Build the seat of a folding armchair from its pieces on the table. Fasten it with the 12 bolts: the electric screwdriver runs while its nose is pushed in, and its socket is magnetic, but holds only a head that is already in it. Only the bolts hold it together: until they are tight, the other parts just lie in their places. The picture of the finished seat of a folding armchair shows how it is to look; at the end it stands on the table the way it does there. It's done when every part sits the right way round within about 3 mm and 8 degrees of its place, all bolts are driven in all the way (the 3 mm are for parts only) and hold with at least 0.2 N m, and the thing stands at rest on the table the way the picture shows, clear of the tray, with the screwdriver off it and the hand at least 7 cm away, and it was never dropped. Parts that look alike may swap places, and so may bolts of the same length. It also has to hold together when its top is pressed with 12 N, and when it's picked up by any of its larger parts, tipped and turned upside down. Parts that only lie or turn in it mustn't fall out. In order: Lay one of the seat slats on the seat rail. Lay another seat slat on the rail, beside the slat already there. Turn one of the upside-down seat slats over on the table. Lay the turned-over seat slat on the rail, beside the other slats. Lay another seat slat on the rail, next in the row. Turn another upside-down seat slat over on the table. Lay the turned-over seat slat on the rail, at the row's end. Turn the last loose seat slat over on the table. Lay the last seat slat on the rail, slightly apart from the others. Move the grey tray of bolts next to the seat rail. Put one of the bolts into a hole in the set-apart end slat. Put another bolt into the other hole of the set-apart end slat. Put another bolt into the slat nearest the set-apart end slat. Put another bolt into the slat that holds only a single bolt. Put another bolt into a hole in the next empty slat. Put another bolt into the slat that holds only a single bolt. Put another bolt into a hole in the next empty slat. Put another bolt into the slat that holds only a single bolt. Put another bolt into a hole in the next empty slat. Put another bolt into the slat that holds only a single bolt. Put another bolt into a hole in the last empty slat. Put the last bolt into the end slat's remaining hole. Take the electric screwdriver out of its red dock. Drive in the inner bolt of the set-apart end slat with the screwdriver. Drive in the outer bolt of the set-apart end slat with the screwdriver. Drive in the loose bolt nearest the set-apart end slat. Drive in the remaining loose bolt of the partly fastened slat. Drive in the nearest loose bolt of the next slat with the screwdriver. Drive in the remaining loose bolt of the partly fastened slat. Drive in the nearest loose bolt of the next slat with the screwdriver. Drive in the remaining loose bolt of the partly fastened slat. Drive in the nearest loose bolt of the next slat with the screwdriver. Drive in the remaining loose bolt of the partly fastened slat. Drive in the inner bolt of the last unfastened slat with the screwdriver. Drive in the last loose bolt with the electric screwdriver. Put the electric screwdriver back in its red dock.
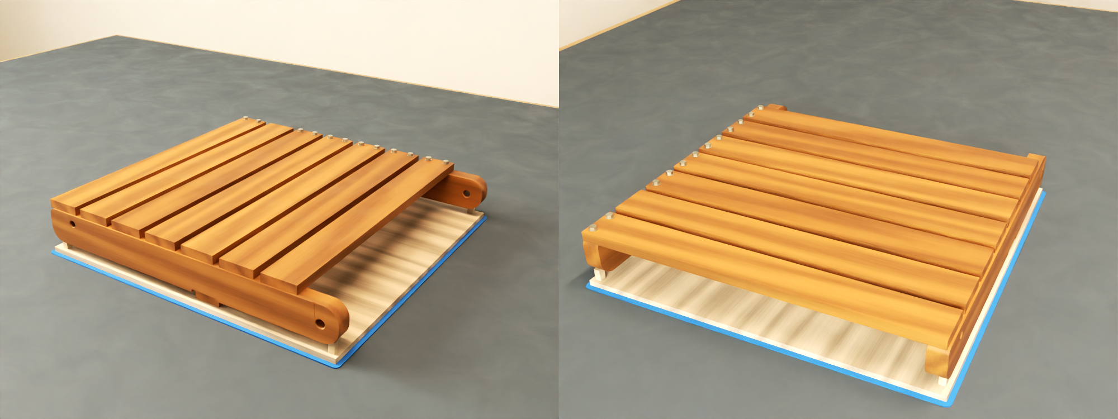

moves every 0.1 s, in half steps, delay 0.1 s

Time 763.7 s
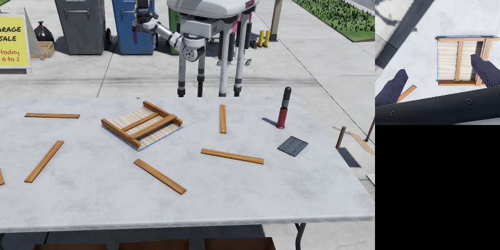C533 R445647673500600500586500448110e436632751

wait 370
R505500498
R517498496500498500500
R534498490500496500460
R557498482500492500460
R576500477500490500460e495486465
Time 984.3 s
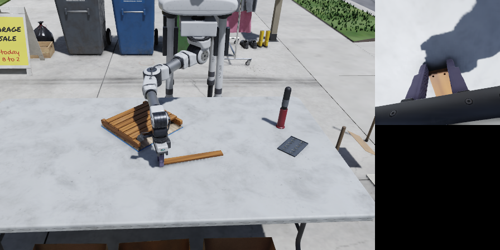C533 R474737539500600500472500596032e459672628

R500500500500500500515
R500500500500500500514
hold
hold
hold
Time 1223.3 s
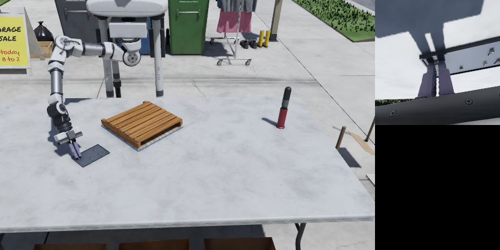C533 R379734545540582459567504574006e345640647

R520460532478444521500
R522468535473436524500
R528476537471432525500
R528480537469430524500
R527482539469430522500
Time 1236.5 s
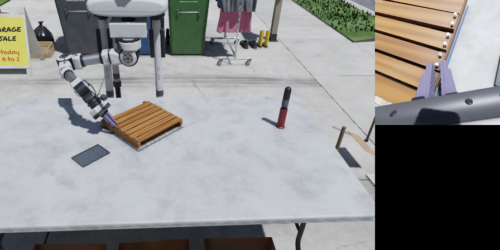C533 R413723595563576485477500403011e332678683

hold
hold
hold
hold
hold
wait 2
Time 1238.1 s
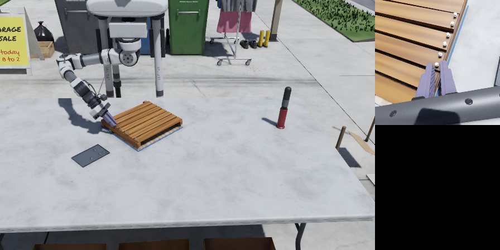C533 R413723595563576485477500403011e332678683

hold
hold
hold
hold
hold
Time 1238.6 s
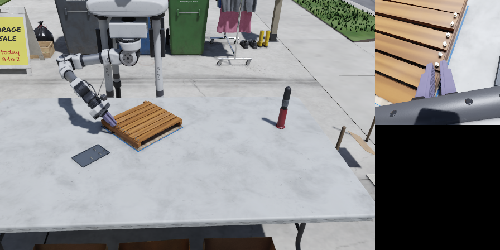C533 R413723595563576485477500403011e332678683

hold
hold
hold
hold
hold
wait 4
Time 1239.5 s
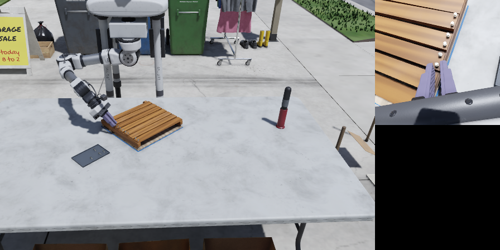C533 R413723595563576485477500403011e332678683

hold
hold
hold
hold
hold
hold
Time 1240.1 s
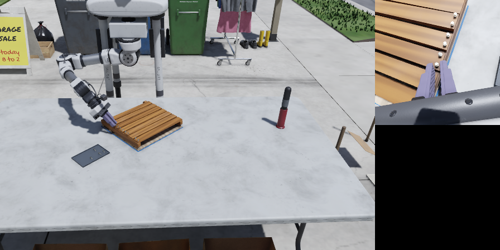C533 R413723595563576485477500403011e332678683

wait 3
R501498498502504501500
R499496497509510499500
R495492491516522498505
R491488485526538495500
R489486480535550493500
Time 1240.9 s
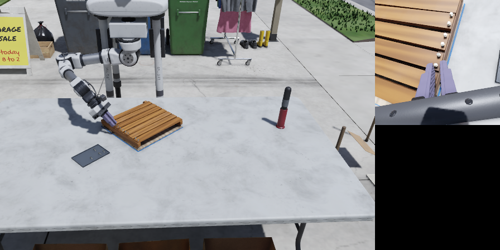C533 R412722594562577484466508406011e331674682

R486486475541560491500
R485490472543564489497
R486492471543566489500
R486494471543568489500
R485496474542568487507
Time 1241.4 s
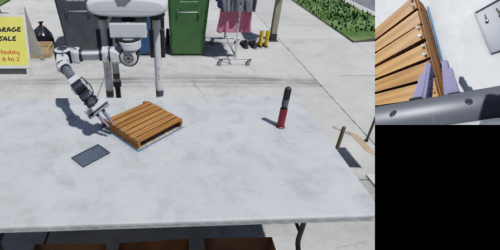C533 R408719587558578479425542449016e331661678

R485498474542568487500
R483500472540568486500
R483502472541570484500
R485504474539570483500
R485504474539568483500
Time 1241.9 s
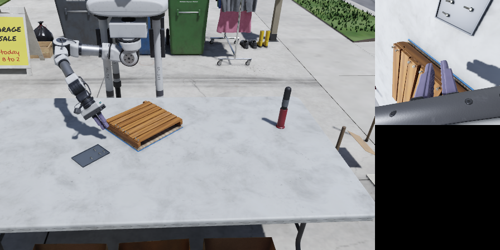C533 R404719580554580474423559522013e334649673

R483504472537568483500e513462479
R483504472535570482500
R485508474536570480500
R485510472537570478500
R485510472535570478500e519466473
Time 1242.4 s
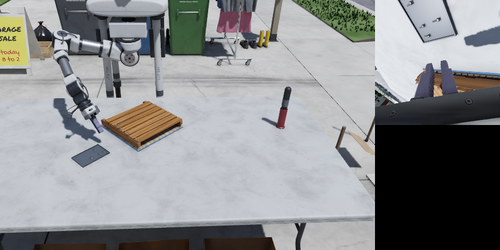C533 R400720573550581469461553575013e337640669

R487512473534570479500e513480477
R485514474532570479500
R485518474531570476500e508494480
R485522472531570476500e504508480
R486528475529566475500
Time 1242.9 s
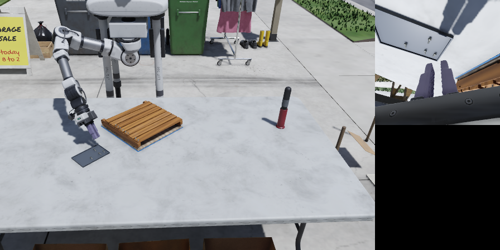C533 R396724565544582463534523591013e341635661

R489536480523556479500
R492534484517542485500e511500474
R496526490510524491500
R498516495506512496500
hold
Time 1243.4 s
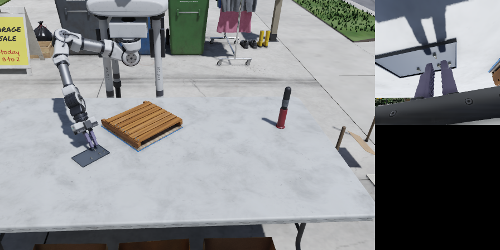C533 R394732561541582460568501573013e343636655

R500502500
hold
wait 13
R500502500
R500504500500496500500
R500508500500494500500
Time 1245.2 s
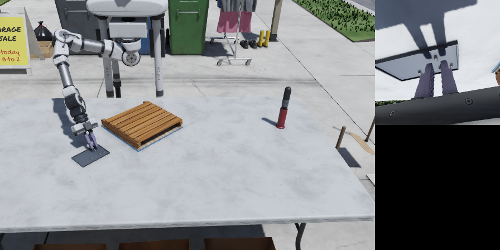C533 R394733561541582461569500572013e343636655

R498510499
R500510500501498498500
R500508500
R500506500
R500506500
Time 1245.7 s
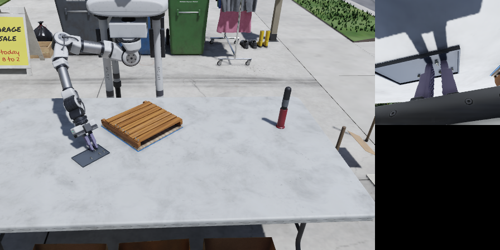C533 R394735561543582462567500574013e342639655

hold
hold
R500502500500500500487
hold
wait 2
R500502500
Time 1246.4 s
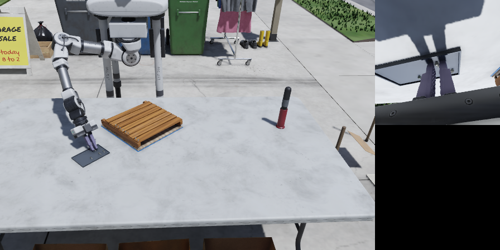C533 R394736561543582462567500574007e342640655

hold
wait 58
R500500500499498502500
R501490503497494503500
R504478506495486507500
R504464510493468512500
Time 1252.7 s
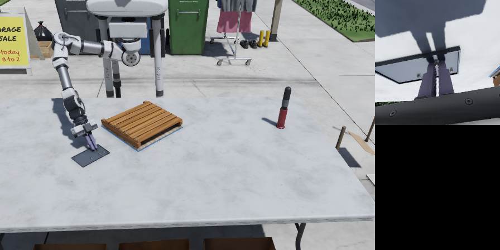C533 R394735561543582462564502576006e342639655

R506456513488452519500
R507458516483438521500
R511466522480430522500
R513476522480426522500
R512482524478424521500
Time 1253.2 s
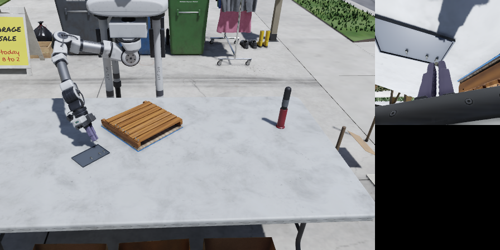C533 R396724566544586474508524597006e340640660

R512486524477424519500
R511488526479424515500
R510488523480422513500
R508490523478422511500
R508492523477422508500
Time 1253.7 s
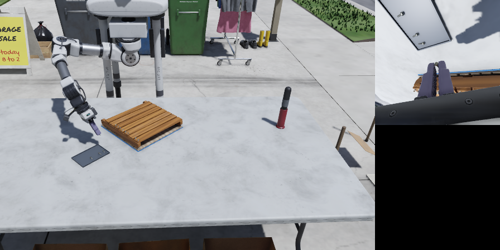C533 R399720573545589489441539570006e338647660

R508492523478422506500
R510492523479422504500
R510494523478422502500
R512494524477422497500
R511494526478422495500
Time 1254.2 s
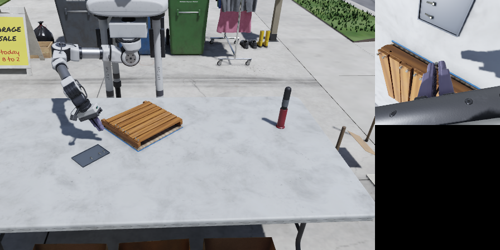C533 R401719578545589502411545511006e337654659

R509496525477422493500
R510498523478422491500
R511498522479422489500
R511498522477422487500
R511498522477424482500
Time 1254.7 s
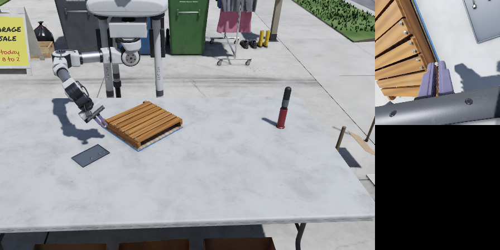C533 R404717585546587518438546436006e337664656

R511498522478424480500
R510500523479424478500
R510502523477426478500
R510502523476426473500
R510502523477426471500
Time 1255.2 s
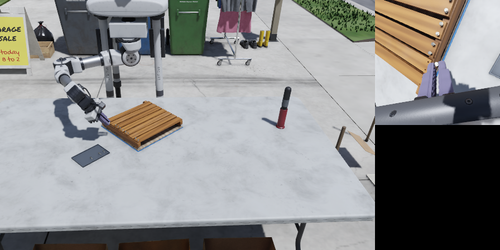C533 R406717592546583532505534406006e339675653

R510504523478428469500
R510508523479432468500e506514491
R509512521480438468500
R508514518483446472500e505504493
R506512513489462480500e502490494
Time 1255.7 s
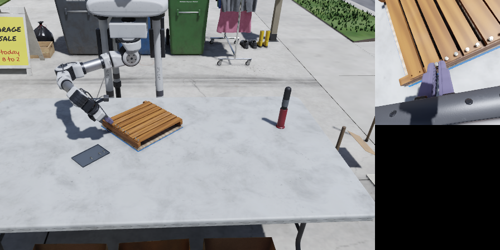C533 R409720598545577545565506424006e340680651

R503508508492478488500
R503506503496490494500
R500502500
hold
hold
hold
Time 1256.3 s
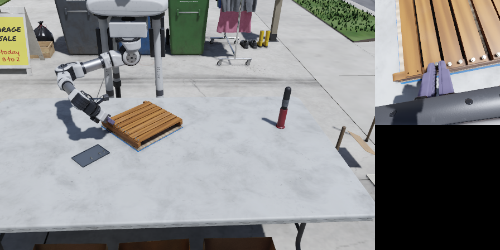C533 R409721598545576547572500431006e341680651

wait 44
R500502500
R500504500
R500504500
R500504500
R500506500
R500506500
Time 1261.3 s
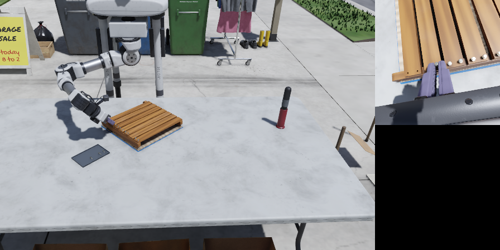C533 R409722599545576547572500431006e341680651

R500506500
R499504502
hold
hold
hold
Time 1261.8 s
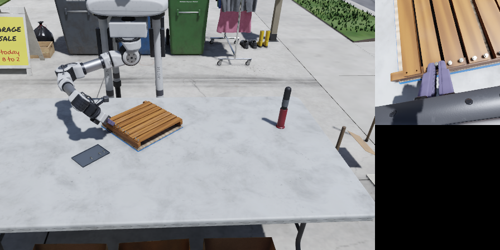C533 R409723599545576547572500431006e341681651

hold
hold
R500500500500498500514
R500500500500498500505
hold
hold
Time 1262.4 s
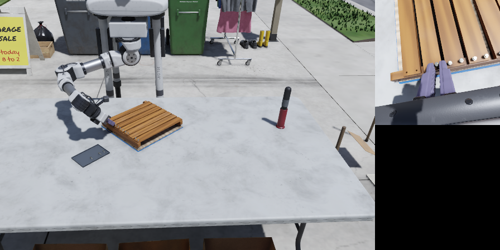C533 R409723599545576547573500431016e341681651

hold
hold
hold
hold
hold
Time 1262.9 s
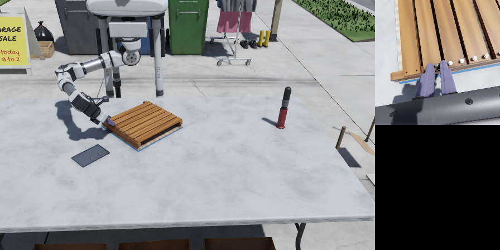C533 R409723599545576547573500431011e341681651

hold
hold
hold
hold
hold
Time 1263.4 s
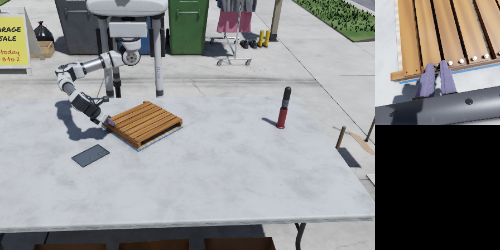C533 R409723599545576547573500431011e341681651

hold
hold
hold
hold
hold
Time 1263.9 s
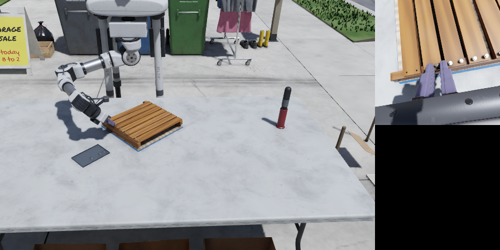C533 R409723599545576547573500431011e341681651

hold
hold
hold
hold
hold
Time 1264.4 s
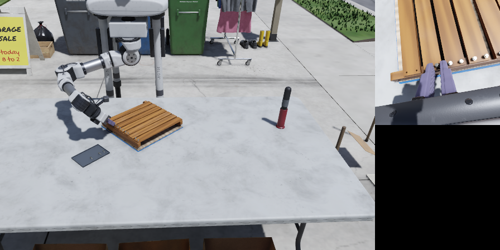C533 R409723599545576547573500431011e341681651

hold
hold
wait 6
R500500500501504503500
R498498495504512506500
R496496490507524514505
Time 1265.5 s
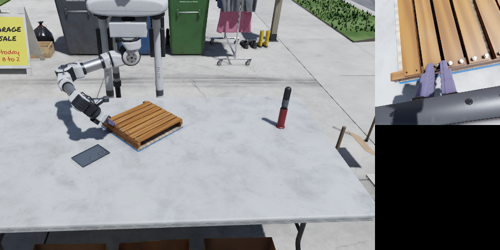C533 R409723599545576547571501430011e341680651

R495496481513540522500e494466498
R495496474518554529500
R491496468520564532500
R489496468521570532497
R491500468522572531500
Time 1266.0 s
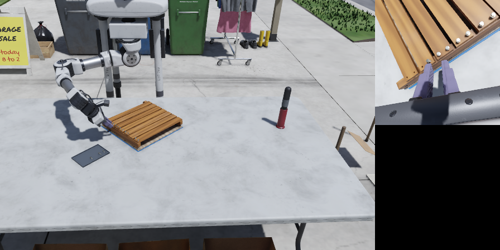C533 R408722593545580539537523410016e340672650

R492500467521574528500
R490500466522576526500
R488500465523576524500
R490500466521576522500
R490502466521576517500
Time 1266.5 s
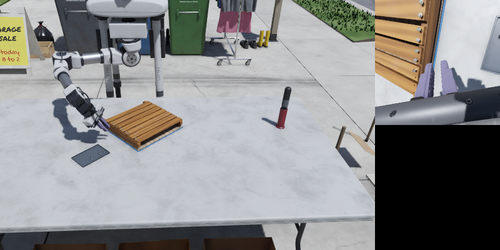C533 R405722583545586523458544420013e340660650

R489504468522576515500
R487504469523578513500
R489502468521578511500
R489502468522578509500
R490502466523578507500
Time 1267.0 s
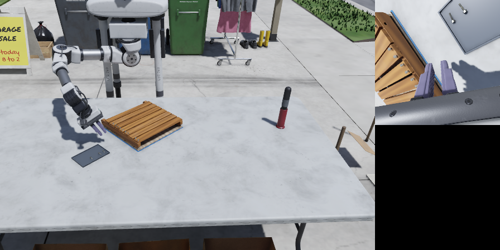C533 R402723574546589508414546479013e341651651

R488504465522580505500e510460496
R490504466521580502500
R490504466520578499500
R488504465521578496500
R488504467522578494500
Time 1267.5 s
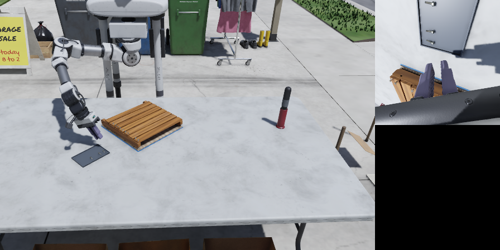C533 R400724566545589495421542544013e343643649

R489506468521580491500
R491506468520580489500
R491506468521578485500
R490506470520576482500e502498496
R489508468521576480500
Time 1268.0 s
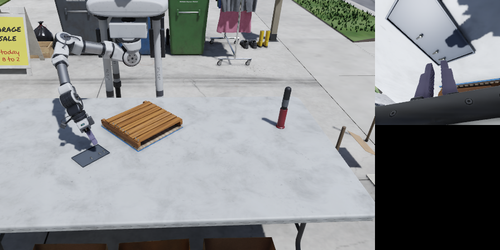C533 R397725556544587479485531594013e347637647

R489510468520576478500e500506496
R491514468520576478500e502506494
R492518471519572475500
R492520473516562476500
R494522478512548481500
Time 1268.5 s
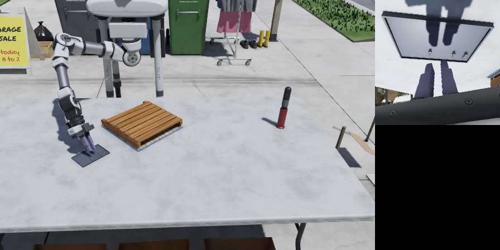C533 R394729548542583464553509584013e348637645

R496520488507530488500
R500512494503516493500
hold
R500502500
hold
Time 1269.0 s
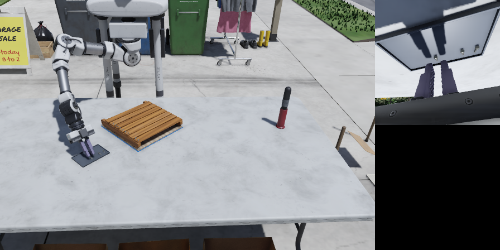C533 R394733545542582460569500572013e349638643

hold
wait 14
R502504501
R502506501
R503508499
R503510499
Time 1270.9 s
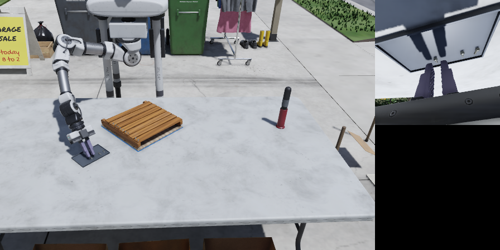C533 R394734545542582460569500572013e349639643

R500510500
R498508499
R498506499
R500506500
R500504500
